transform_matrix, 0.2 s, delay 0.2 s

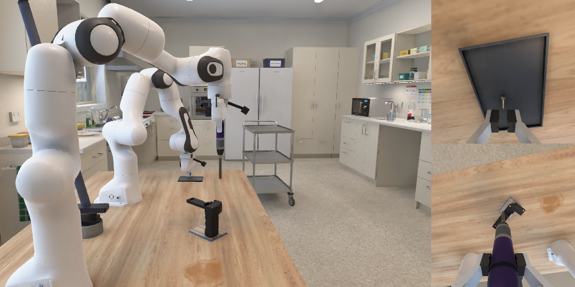R 496 20 391, 2 -1 -100, -18 -98 1, 30. L 349 719 32, 0 0 -100, -22 -98 0, 10. Camera 424 -1118 524, 5 99 -16, 100 -5 0
right matrix: 0.984 -0.177 0.015 0.496 -0.177 -0.984 -0.014 0.020 0.018 0.011 -1.000 0.391; gripper: 0.030
left matrix: 0.976 -0.220 0.000 0.349 -0.220 -0.976 -0.003 0.719 0.001 0.003 -1.000 0.032; gripper: 0.010

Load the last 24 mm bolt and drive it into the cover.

right matrix: 0.984 -0.177 0.016 0.495 -0.177 -0.984 -0.014 0.021 0.018 0.011 -1.000 0.392; gripper: 0.021
left matrix: 0.974 -0.226 -0.001 0.348 -0.226 -0.974 -0.002 0.719 0.000 0.002 -1.000 0.018
